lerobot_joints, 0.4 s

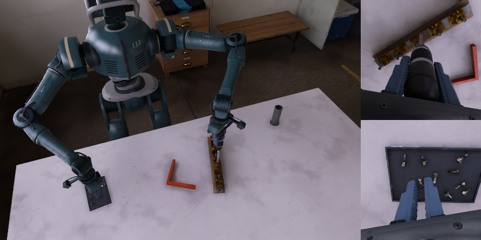R joints 61 45 -84 84 -109 73 -69, 484 -260 37, 1 1 -100, -94 -34 -1, 12. L joints 99 52 -111 90 -83 77 -113, 496 298 196, -2 -1 -100, 50 -86 0, 33. Torso joints 432. Base. Camera 1198 -37 1123, -67 17 -72, 29 96 -5
{"right_j1.pos": 61.2, "right_j2.pos": 45.2, "right_j3.pos": -84.2, "right_j4.pos": 84.4, "right_j5.pos": -108.7, "right_j6.pos": 73.1, "right_j7.pos": -69.1, "right_grip.pos": 11, "left_j1.pos": 99.5, "left_j2.pos": 51.6, "left_j3.pos": -111.4, "left_j4.pos": 90.4, "left_j5.pos": -82.6, "left_j6.pos": 76.7, "left_j7.pos": -113.2, "left_grip.pos": 30, "t1.pos": 432.1, "forward.pos": 0.0, "left.pos": 0.0, "turn_left.pos": 0.0}

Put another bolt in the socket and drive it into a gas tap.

{"right_j1.pos": 61.2, "right_j2.pos": 45.2, "right_j3.pos": -84.2, "right_j4.pos": 84.3, "right_j5.pos": -108.7, "right_j6.pos": 73.1, "right_j7.pos": -69.2, "right_grip.pos": 11, "left_j1.pos": 99.0, "left_j2.pos": 51.5, "left_j3.pos": -111.4, "left_j4.pos": 90.1, "left_j5.pos": -82.6, "left_j6.pos": 76.2, "left_j7.pos": -113.4, "left_grip.pos": 0, "t1.pos": 432.0, "forward.pos": 0.0, "left.pos": 0.2, "turn_left.pos": 0.0}
